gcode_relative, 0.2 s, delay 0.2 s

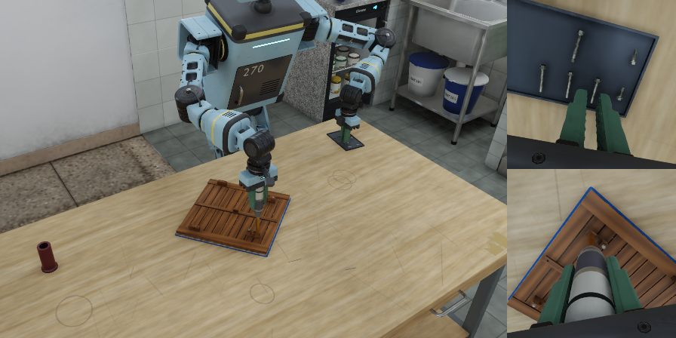R 626 -379 162, 2 0 -100, 2 -100 0, 31. L 332 273 31, 0 0 -100, 99 -10 0, 12. Base. Camera 1628 -1096 1143, -67 47 -57, 56 83 3

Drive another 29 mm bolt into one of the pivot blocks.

T1 G91 G1 X0.0 Y0.0 Z0.0 A0.0 B0.0 C0.0 S1.4
T2 G91 G1 X1.2 Y2.1 Z-2.5 A0.0 B0.0 C-0.5 S11.8
